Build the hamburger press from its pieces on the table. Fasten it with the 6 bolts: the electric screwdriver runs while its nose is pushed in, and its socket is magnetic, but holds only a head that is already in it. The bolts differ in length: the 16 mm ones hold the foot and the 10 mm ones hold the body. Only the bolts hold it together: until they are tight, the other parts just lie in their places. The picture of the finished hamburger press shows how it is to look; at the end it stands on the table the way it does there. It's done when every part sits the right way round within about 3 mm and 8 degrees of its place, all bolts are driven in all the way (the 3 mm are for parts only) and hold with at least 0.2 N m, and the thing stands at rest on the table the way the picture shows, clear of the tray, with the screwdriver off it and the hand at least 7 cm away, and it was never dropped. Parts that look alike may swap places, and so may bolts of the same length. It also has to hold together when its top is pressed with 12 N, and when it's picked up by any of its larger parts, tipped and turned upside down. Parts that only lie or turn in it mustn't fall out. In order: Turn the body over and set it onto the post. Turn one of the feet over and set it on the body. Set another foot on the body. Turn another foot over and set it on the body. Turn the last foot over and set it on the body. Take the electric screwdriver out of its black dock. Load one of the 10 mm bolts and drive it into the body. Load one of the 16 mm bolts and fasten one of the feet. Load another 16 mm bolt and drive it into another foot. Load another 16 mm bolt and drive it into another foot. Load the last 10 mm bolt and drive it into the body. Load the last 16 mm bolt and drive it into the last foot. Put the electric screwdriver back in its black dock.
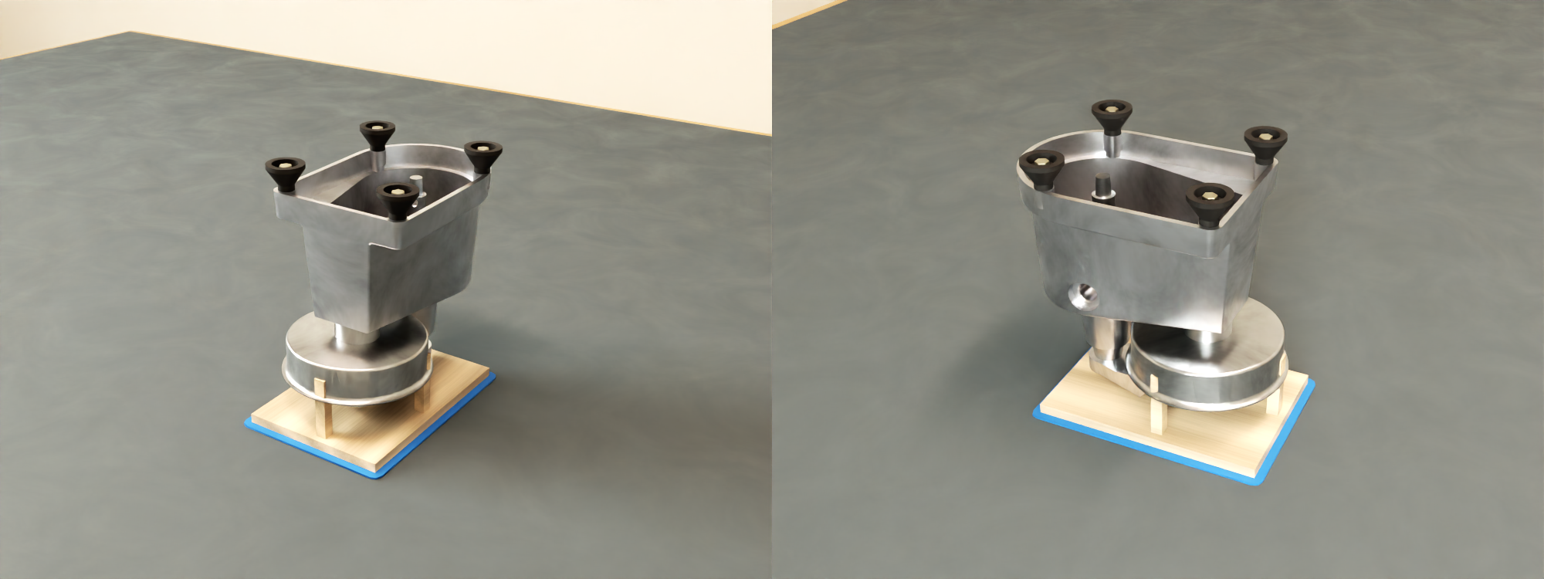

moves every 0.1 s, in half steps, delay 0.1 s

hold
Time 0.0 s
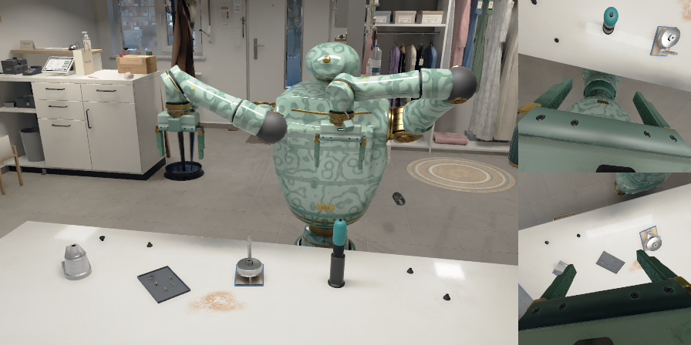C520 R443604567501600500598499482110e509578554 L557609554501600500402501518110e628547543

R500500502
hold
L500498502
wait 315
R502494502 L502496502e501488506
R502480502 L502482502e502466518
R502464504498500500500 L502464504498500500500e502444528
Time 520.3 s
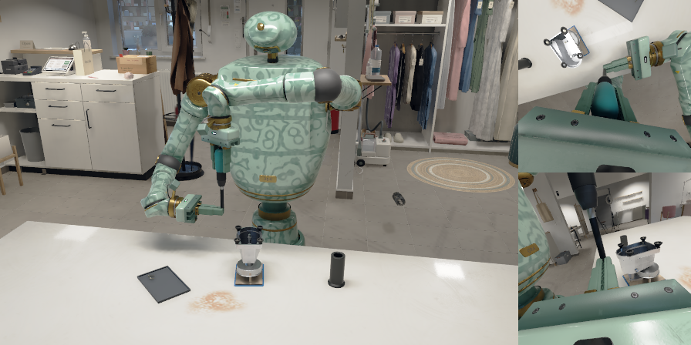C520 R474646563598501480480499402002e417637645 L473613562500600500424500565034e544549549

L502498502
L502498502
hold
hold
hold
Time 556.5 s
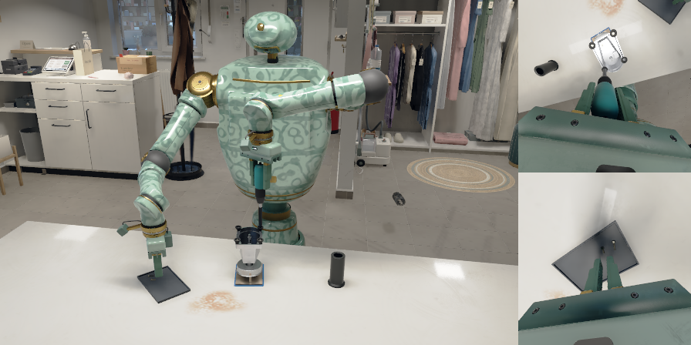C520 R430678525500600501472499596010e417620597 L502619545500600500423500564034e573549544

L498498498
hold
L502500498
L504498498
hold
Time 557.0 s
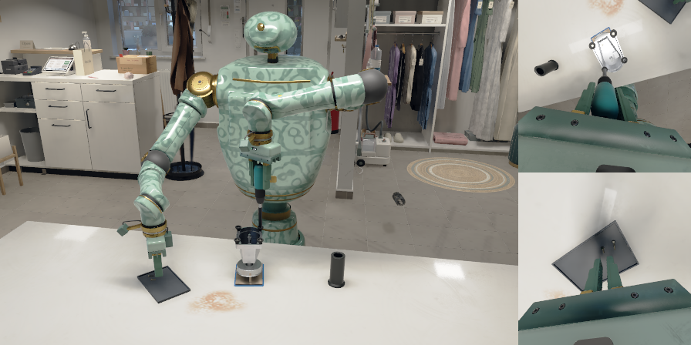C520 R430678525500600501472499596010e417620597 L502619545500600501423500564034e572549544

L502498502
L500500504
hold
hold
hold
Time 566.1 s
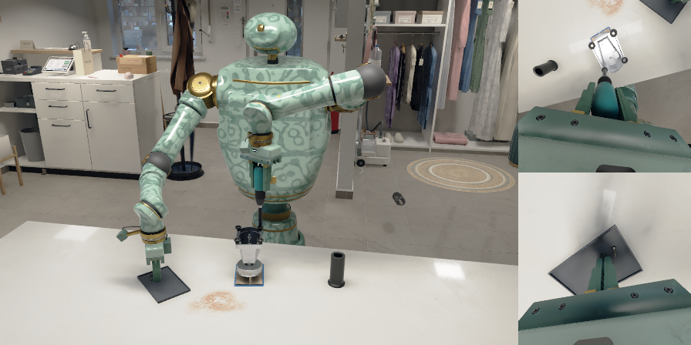C520 R428682525499600501475499597002e418621597 L502621545500600500423500564034e571546545

hold
hold
hold
L502506500
hold
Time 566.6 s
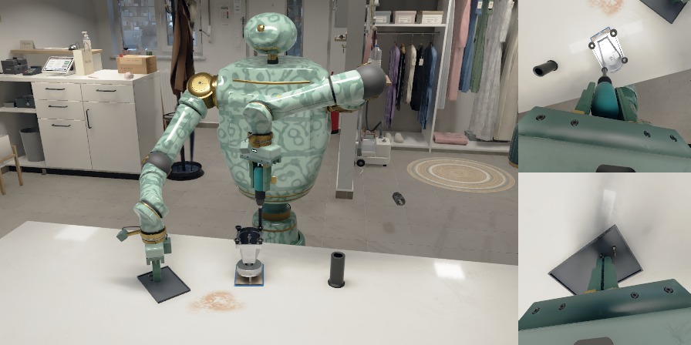C520 R428682525499600501475499597002e418621597 L502621545500600500423500564034e571546545

hold
L500508500
hold
hold
hold
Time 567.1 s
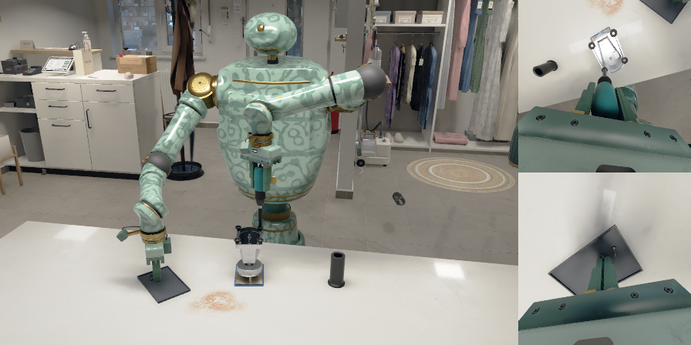C520 R428682525499600501475499597002e418621597 L502621545500600500423500564034e572546545

hold
hold
hold
L500508500
hold
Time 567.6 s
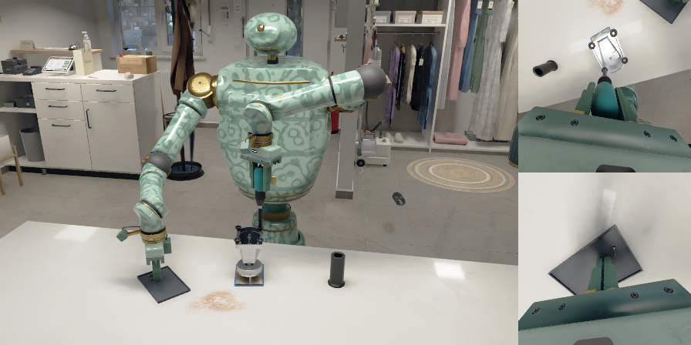C520 R428682525499600501475499597002e418621597 L502621545500600500423500564034e572546545

hold
hold
hold
L502508500
hold
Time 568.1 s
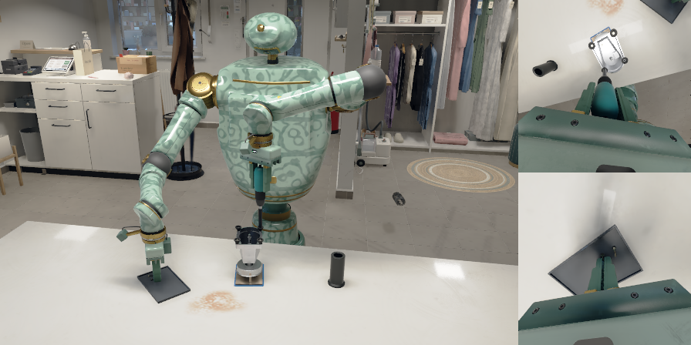C520 R428682525499600501475499597002e418621597 L502621545500600500423500564034e571546545

hold
hold
hold
hold
L500508500
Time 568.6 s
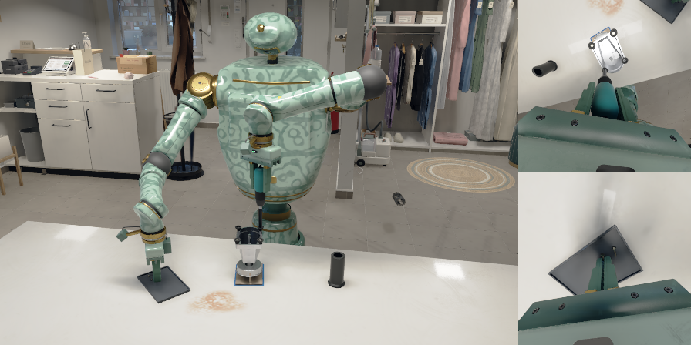C520 R428682525499600501475499597002e418621597 L502621545500600500423500564034e572546545

hold
hold
hold
hold
hold
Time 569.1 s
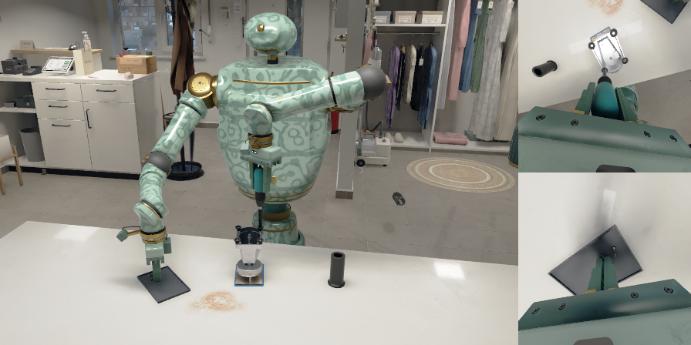C520 R428682525499600501475499597002e418621597 L502622545500600500423500564034e572546545

hold
hold
hold
L500508500
hold
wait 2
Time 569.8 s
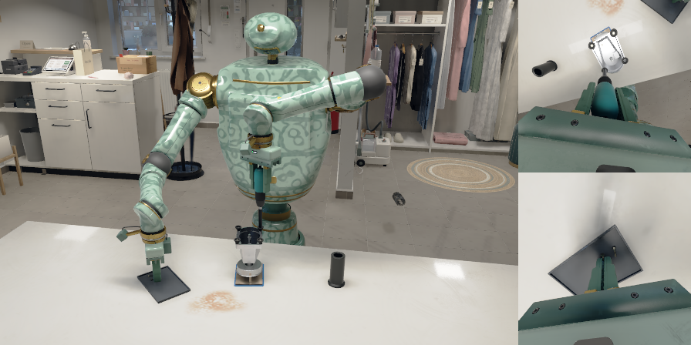C520 R428682525499600501475499597002e418621597 L502622545500600500423500564034e571546545

hold
hold
hold
hold
hold
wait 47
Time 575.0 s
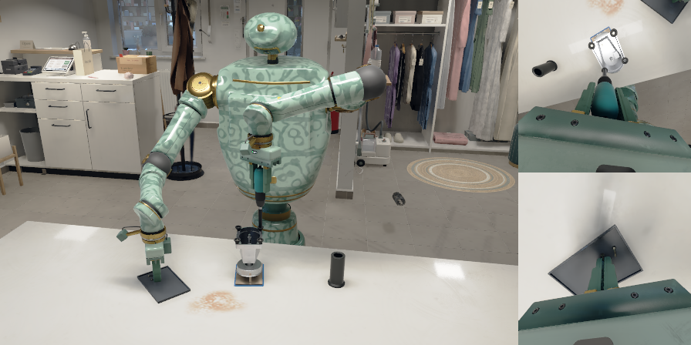C520 R428682525499600501475499597002e418621597 L502622545500600500423500564034e571546545

hold
R500496500 L502502500
R500490498 L500496500
R500480500 L496484504
R502472502500502500500 L488472505
R505466508500508498500 L475458514
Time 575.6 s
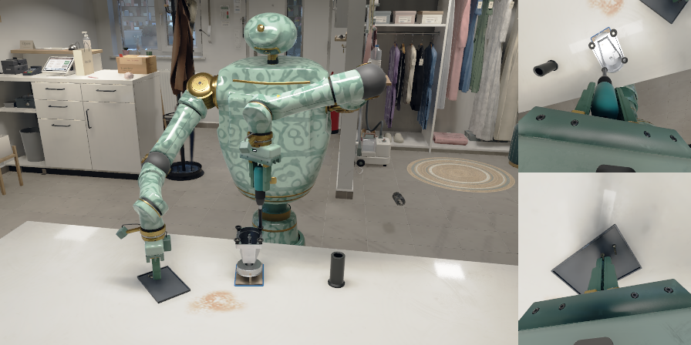C520 R428679525499600501475499597002e417621597 L501620545501600500423500564034e571545545

R511462513501516494500 L464452521
R516466519501528488500 L449460530
R520470524501540484500 L437472537
R520478526502550480500 L432484540
R522482524504556476500 L432486542
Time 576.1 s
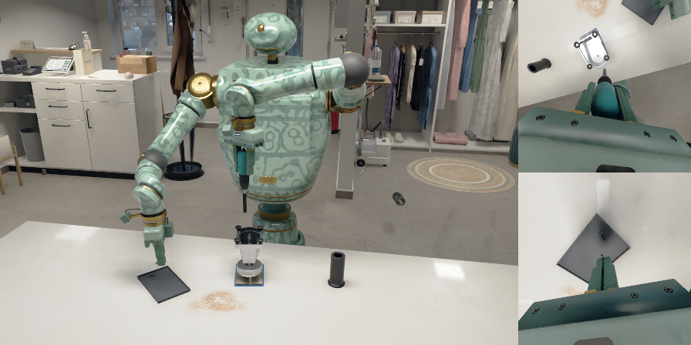C520 R432671529508600499500501600002e413621601 L488611552501600500423500564034e561539548

R524484524506560474500 L440492539
R524484526508560473500e489506533 L453496530
R524484524512560473500 L466496521500502500500
R524484522514560473500 L479496514
R522484522516558473500 L489498507
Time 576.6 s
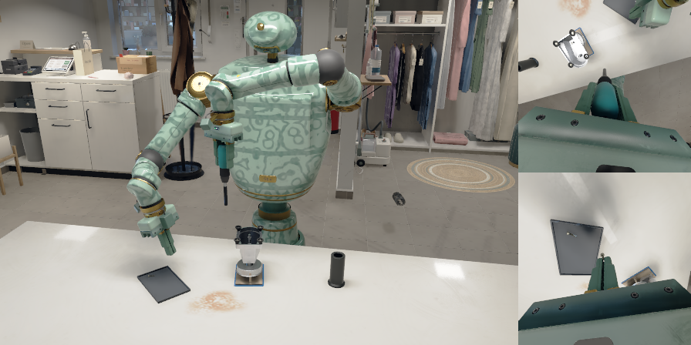C520 R439666536532595495556485581002e408623610 L475609560501600500424501565034e545537553

R522482522520558472500
R522482522522556472500 L500498502
R522482522524556472500
R524482522527554470500e491508531
R524482522529552470500
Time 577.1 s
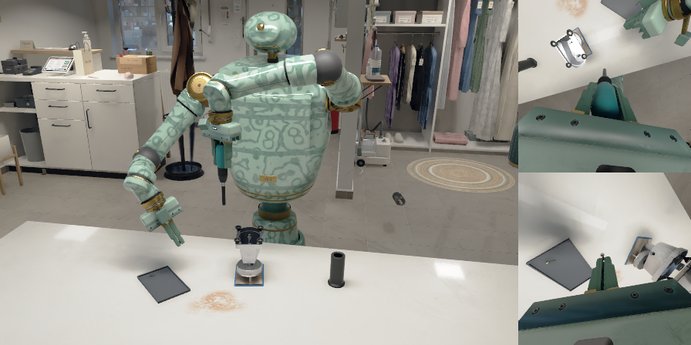C520 R444662542550586492580457542002e404623617 L474609560501600500424501565034e544538553

R524484524531550469500
R522482524533548469500
R522482524535548469500
R522482522539546469500
R522484524541544469500e497504530
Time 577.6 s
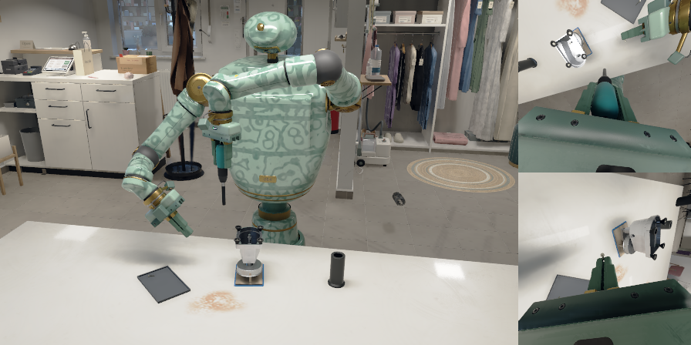C520 R450658548568572488571430487002e402624625 L474609560501600500424501565034e544538553

R522484524541542467500
R520482524541538467500
R520480522545536468500
R522480522547536468500
R522482524547534466500
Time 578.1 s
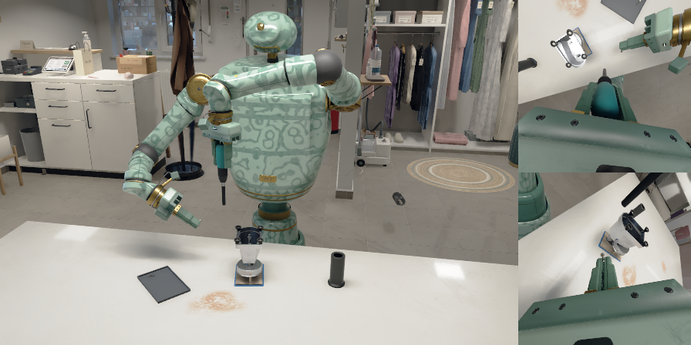C520 R456653554582555485535430438002e400624633 L474609560501600500424501565034e544538553

R520482526549530466500
R520480524551528466500e498500526
R520480524551524466500
R520480524551522466500
R522484522547518468500
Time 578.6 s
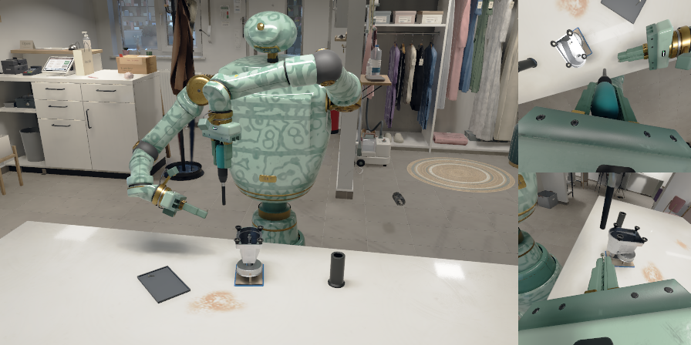C520 R461648561592535483496463407002e398623640 L474609560501600500424501565034e544537553

R525486518543516472500
R529490513534512479500
R531496509523506486500
R532498501513504491500
R528500496506502497500
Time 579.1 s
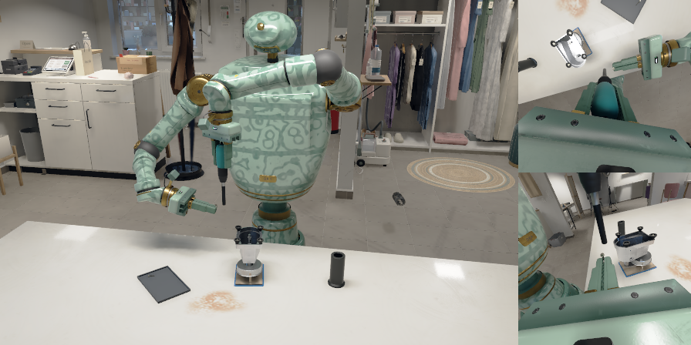C520 R469645564596521481481497402002e398624643 L474609560501600500424501565034e544537553

R522502496
R514502497
R508502501
hold
hold
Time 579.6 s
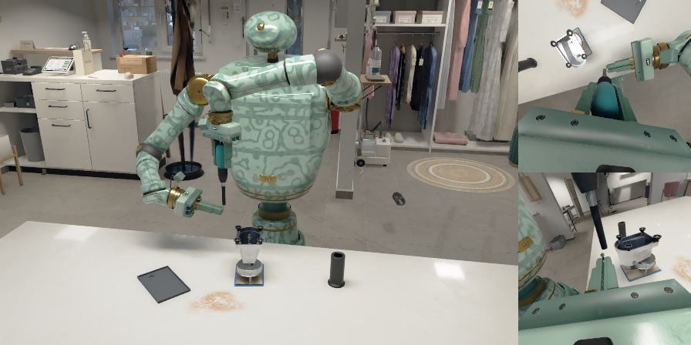C520 R473646563596521481481499402002e400626642 L474609560501600500424501565034e544537553

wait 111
L498498504
L495500508
L495502510
L495502508
L496502506
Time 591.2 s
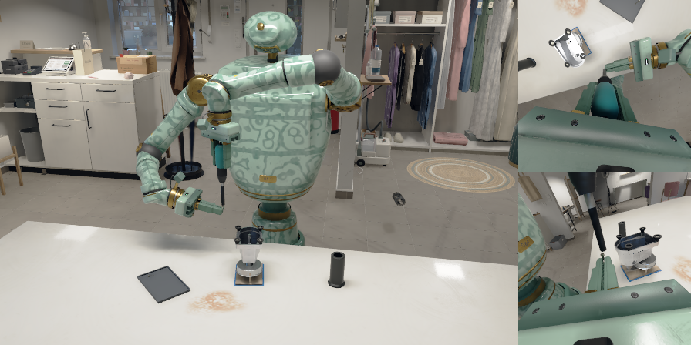C520 R473646563596521481481498402002e400626642 L473610562501600500424501565034e543538553

L497502506
L500502504
L502502502
L502504500
L502504502
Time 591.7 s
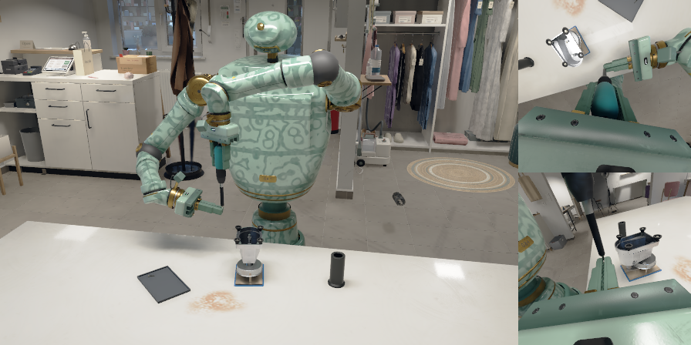C520 R473646563596521481481498402002e400626642 L473611562501600500424501565034e542538554

L500504500
L500506500
L502506500
L504504500
hold
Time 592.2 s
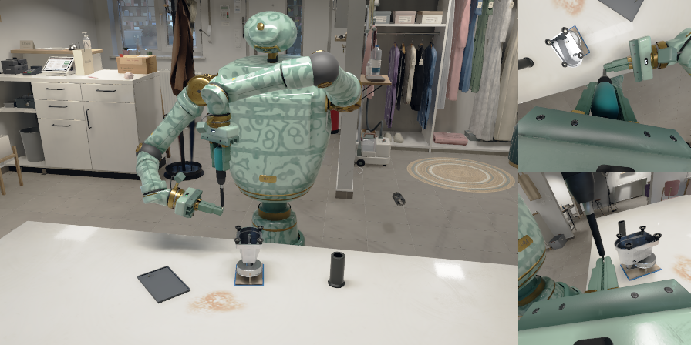C520 R473646563596521481481499402002e400626642 L473612562501600500424500565034e542539553

R500494500 L502504504
L500504504
hold
L500504502
L500504500
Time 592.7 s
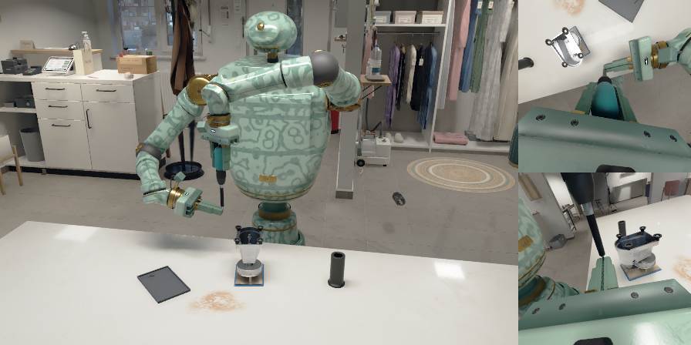C520 R473646563596521481481498402001e400625642 L473612562501600499424501565034e542538554

hold
L502506500
L502508502
L502508502
L500510504
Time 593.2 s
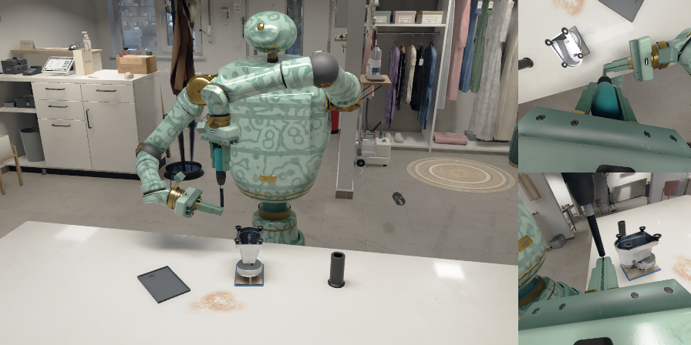C520 R473646563596521481481499402002e400625642 L473612562501600500424501565034e542539553

R502496500498500496500 L500510504
R502496500497500490500 L500508502
R504496500497500484500
R504496500498500480500
R504494500496500480500
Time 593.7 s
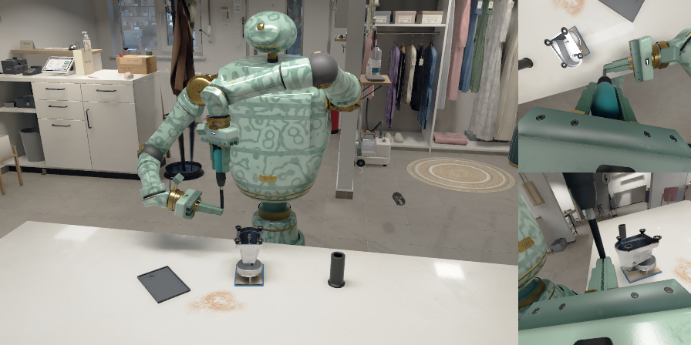C520 R473646563597515480480498402002e402627642 L473613562501600500424501565034e542539553

R504494500496500480500
R502496500498500482500
hold
R502496500498500496500
L502502502
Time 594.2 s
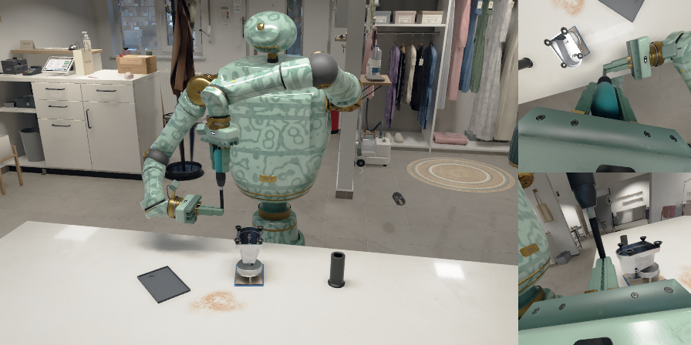C520 R473646563598500480480499402002e407631643 L473613562501600500424501565034e542539553

R502496502 L502498504
L502498502
L502498502
hold
hold
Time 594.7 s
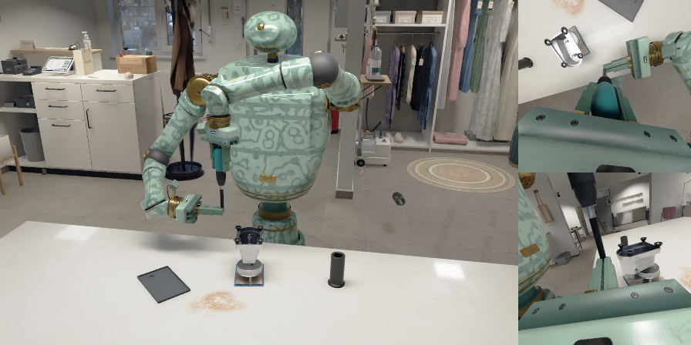C520 R474646563598500480480499402002e407631643 L473613562501600500424501565034e542539553

L500500502
hold
hold
hold
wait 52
R500498500500500500514
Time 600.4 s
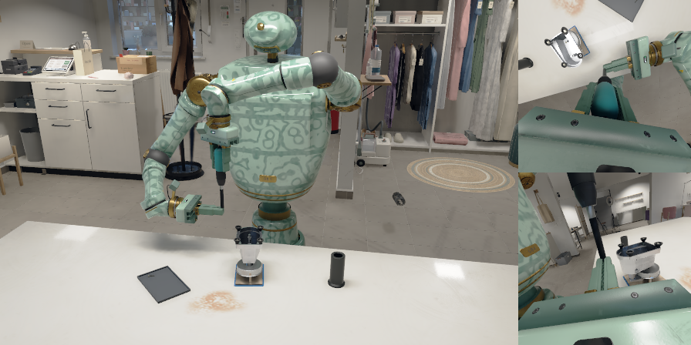C520 R474646563598500480480499402002e407631643 L473613563501600500424501565034e542539553

R500498500500500500508
hold
hold
hold
R496500502
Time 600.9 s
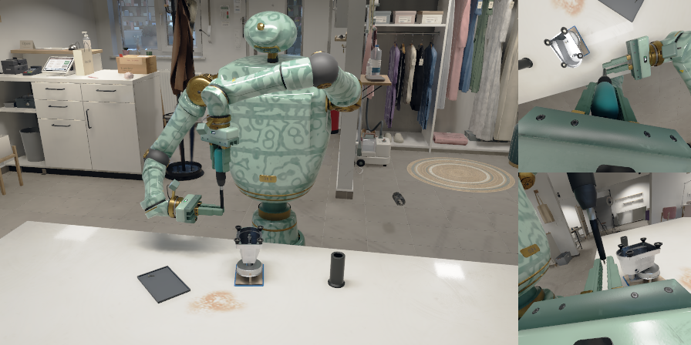C520 R474646563598500480480499402010e407631643 L473613563501600500424501565034e542539553

R488500503
R478502504496500502497e496498506
R468502503492500505500 L502494500
R462504499483498513506 L502490500502500498500
R460508495472498520500 L504488496
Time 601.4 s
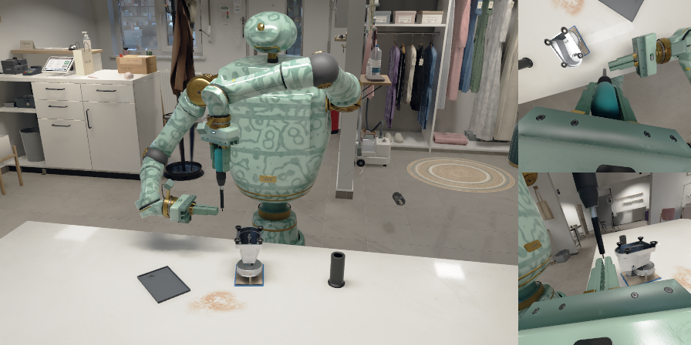C520 R468646564598502481481494402004e406630644 L473613563501600500424501565034e542539553

R467510489459496529500 L511490485
R475512486451492534500 L519492469
R479514482445488537500 L528496450
R482516480444486539500e505504484 L538502433
R482514480444484539500 L549504420498500500500
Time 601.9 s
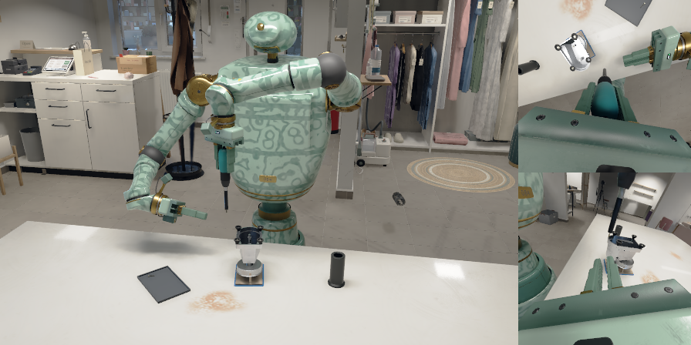C520 R460650560596522482496450414010e403628641 L477611554501600501424500565034e547539551

R482514480447480538500 L555506416
R480514480447476538500 L551512422
R478514480446474540500 L544520428500498500500
R477514482448472540500 L533530445
R477512482453468538500 L523538462
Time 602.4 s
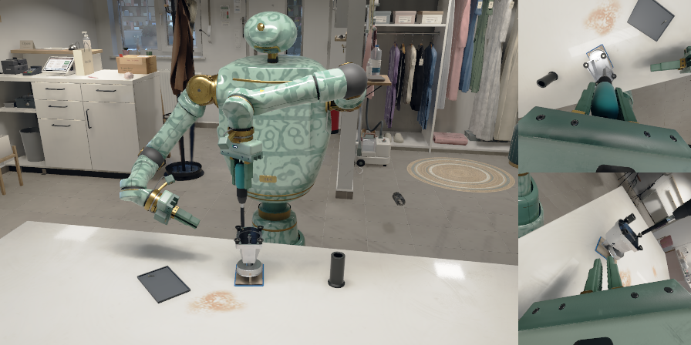C520 R454654554587547484534420451010e404628635 L490615533500600500423500564034e559545546

R477512482453464538500e507500470 L512548479
R480514480455462536500 L505552492
R480514480457460536500 L502552500
R478512480459458537500 L500546502
R477512482463454537500 L500532502
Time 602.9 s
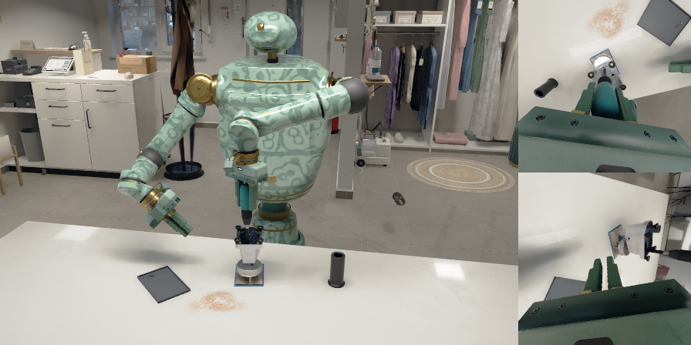C520 R448658548572569488569428504010e405628628 L492629529501600500423500564034e561554543

R475512482465452537500 L500518502
R476512480467450535500e511498469 L500508502
R476512480469448533500
R476512480471446534500
R476512480473444534500
